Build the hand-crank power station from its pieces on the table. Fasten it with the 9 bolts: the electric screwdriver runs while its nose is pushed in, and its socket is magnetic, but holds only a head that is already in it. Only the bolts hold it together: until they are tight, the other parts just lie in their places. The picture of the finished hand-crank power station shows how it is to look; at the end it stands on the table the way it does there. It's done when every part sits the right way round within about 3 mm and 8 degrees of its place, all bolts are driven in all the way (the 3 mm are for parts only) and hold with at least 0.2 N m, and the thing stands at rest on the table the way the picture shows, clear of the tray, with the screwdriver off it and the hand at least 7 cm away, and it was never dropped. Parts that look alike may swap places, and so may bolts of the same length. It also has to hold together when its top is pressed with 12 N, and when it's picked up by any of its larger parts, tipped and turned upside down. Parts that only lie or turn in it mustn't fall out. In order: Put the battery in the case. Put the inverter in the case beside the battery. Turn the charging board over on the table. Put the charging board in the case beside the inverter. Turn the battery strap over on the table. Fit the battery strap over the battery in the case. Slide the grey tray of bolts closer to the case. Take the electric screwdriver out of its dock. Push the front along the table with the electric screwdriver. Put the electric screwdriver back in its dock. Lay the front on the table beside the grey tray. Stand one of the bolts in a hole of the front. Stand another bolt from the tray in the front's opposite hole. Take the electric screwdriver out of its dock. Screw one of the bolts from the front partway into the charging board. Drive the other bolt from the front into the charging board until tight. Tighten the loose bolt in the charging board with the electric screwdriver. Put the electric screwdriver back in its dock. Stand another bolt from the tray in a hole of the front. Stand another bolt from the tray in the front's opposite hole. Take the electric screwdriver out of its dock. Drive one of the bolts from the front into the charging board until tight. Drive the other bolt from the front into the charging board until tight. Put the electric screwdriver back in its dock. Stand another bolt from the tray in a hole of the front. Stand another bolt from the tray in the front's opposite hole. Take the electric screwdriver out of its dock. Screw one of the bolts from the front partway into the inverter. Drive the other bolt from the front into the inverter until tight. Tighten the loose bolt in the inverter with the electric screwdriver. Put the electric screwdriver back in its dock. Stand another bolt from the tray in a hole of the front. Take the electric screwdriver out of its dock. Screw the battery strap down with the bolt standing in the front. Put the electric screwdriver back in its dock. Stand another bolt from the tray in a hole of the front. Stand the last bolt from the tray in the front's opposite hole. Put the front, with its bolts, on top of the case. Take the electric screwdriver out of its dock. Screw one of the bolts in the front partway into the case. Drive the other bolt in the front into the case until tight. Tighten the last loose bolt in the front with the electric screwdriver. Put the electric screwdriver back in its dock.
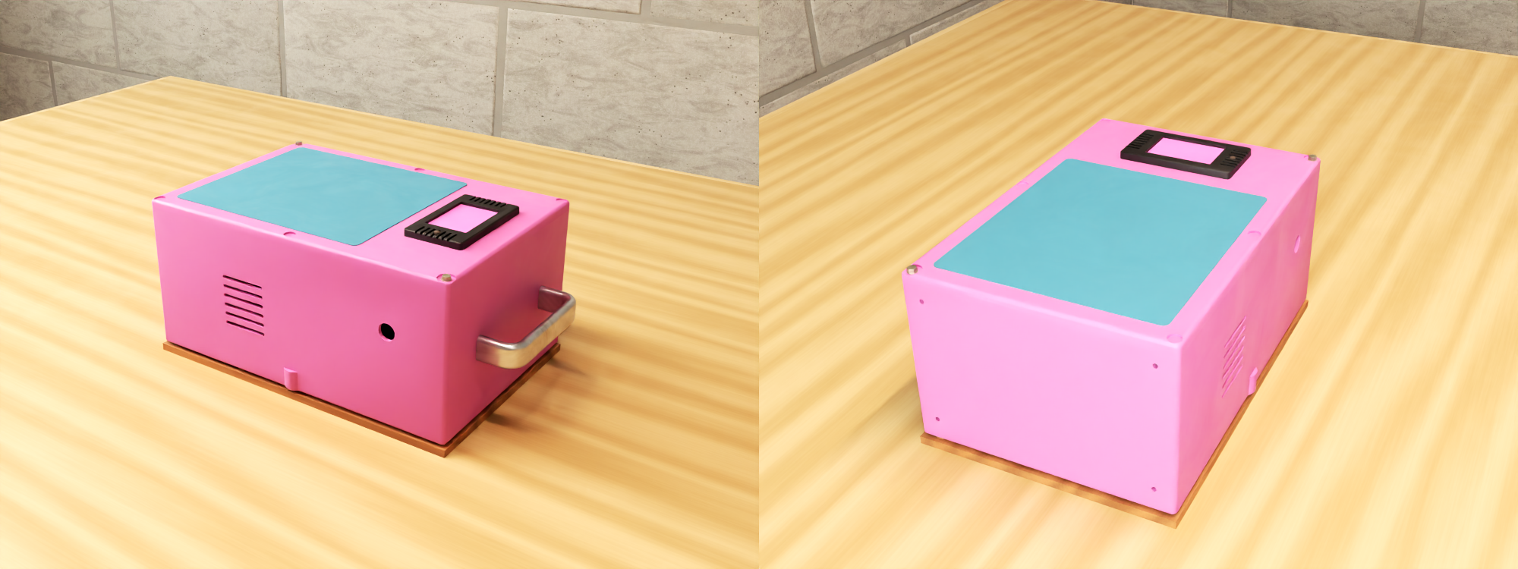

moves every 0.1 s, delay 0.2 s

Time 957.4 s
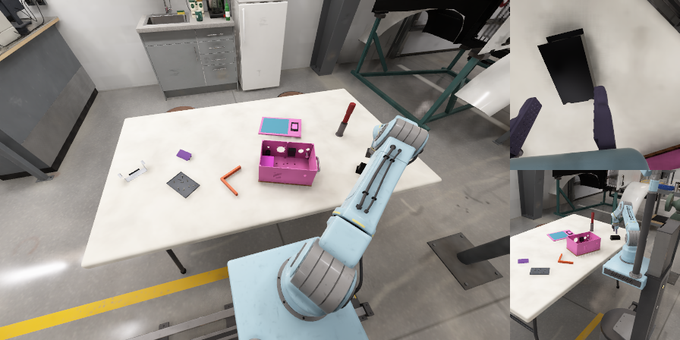C551 R645682398515598491452500412067e599589346

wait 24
R501504501
R503512501
R504517502
R504518501
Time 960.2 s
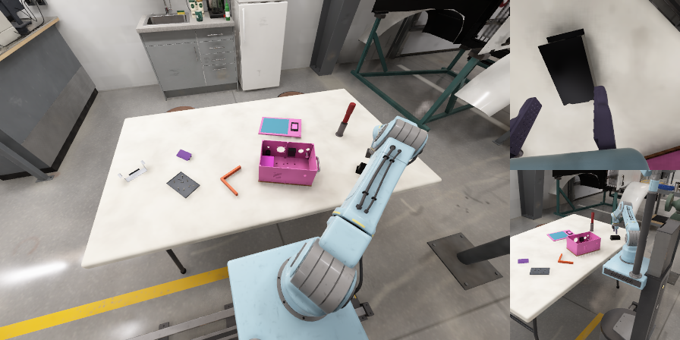C551 R646684399516598491452500412067e599591346

R503514501
R502511500
R502508500
R502509499
